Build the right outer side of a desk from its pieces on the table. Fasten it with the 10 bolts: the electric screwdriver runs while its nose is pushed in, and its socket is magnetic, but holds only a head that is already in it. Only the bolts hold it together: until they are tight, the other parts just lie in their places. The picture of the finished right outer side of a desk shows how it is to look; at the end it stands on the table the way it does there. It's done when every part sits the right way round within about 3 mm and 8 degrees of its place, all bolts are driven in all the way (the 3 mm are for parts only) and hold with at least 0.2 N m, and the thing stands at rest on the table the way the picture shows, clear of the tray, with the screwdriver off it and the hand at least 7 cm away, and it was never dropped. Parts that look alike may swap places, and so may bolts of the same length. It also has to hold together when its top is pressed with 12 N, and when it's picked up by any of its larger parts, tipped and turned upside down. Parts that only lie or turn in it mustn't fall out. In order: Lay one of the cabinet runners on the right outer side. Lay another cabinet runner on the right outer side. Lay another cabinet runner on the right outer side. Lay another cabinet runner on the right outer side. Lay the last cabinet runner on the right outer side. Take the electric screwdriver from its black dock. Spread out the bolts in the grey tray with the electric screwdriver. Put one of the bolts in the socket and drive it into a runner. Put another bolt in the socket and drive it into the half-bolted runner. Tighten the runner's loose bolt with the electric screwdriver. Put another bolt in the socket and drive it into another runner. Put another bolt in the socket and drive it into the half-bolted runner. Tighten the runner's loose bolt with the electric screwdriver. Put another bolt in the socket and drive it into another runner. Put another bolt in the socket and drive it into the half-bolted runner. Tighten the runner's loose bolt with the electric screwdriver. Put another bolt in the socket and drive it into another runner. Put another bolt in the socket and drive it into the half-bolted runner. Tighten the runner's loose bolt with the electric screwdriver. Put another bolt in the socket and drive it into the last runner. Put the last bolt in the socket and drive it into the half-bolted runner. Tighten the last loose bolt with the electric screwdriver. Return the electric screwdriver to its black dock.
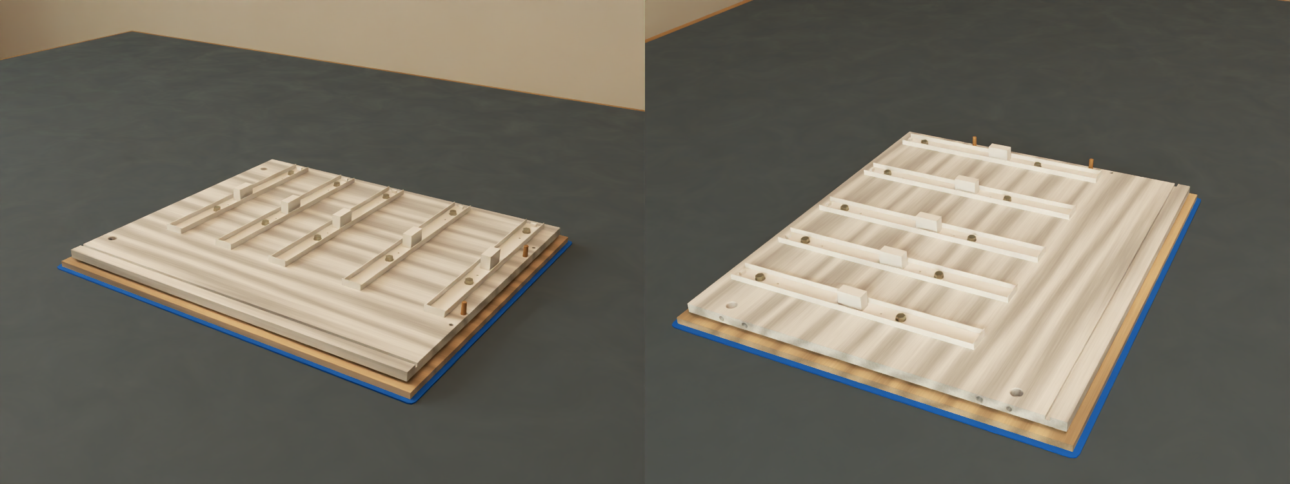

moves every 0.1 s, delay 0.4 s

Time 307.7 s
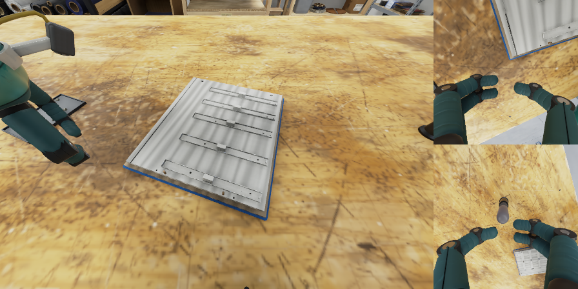C555 R625496304499600499449499414023t500479630i512519631m488520630e635433230 L448543282499600498575499434023t500521630i512481630m488481630e377474264 E500555

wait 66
E499499
E486490
E459472
E425450
E394430
E377418
E376418
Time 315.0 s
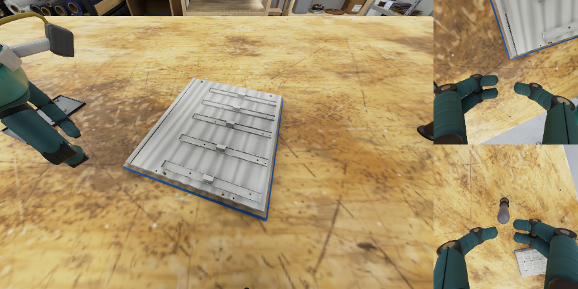C555 R625496304500600499449500414023t500479630i512519631m488520630e635433230 L448543282499600498575499434023t500521630i512481630m488481630e377474263 E499555

E394429
E427451
hold
hold
hold
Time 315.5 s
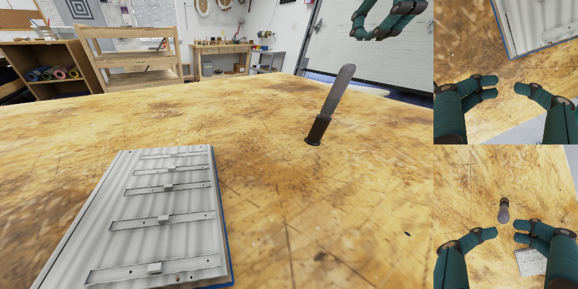C537 R580504344500600500493500400023t500479630i512519631m488520630e622441282 L431551247500600497597499474023t500521630i512481630m488481630e376482198 E470535

hold
hold
hold
hold
hold
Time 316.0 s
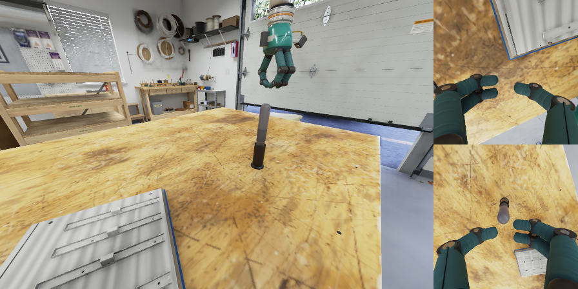C525 R539509364500600500526500403023t500479630i512519631m488520630e599446319 L431556223501600498600499507023t500521630i512481630m488481630e394487159 E455525

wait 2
Rt500498503i500503503m500503503
Rt500486512i500515512m500515512
Rt500467517i500535517m500535517
Rt500454512i500544512m500544512
Ri500538503m500537503
Rt500478498m500521499
hold
Ri500503499
Rm500501500
